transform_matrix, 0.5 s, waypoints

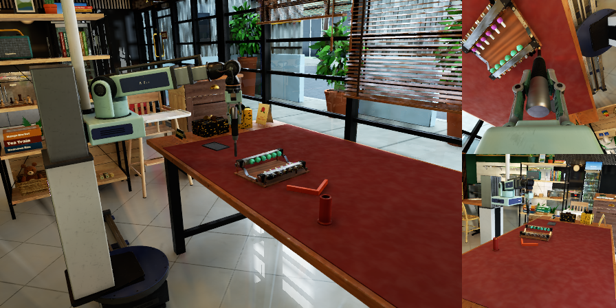R 497 -325 251, 0 0 -100, -89 46 -1, 29. Base. Camera -264 -1641 593, 46 83 -31, 87 -50 -4
matrix: -0.461 -0.887 0.005 0.497 -0.887 0.461 -0.004 -0.325 0.002 -0.006 -1.000 0.251; gripper: 0.029
base: 0.000 0.000 0.000

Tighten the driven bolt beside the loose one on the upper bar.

matrix: -0.461 -0.887 0.001 0.498 -0.887 0.461 -0.003 -0.325 0.002 -0.002 -1.000 0.224; gripper: 0.001
